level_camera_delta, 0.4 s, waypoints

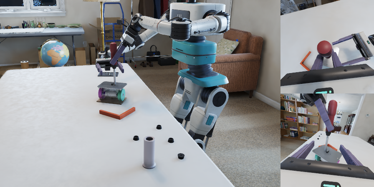R -161 414 1493, 30 12 -95, -95 0 -30, 112. L -149 343 1440, -56 82 -8, -14 0 99, 30. Base. Camera 572, 0 34 94, 100 0 0

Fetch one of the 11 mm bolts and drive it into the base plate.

R500500500500500500500 L500501501500500500490 B500500500
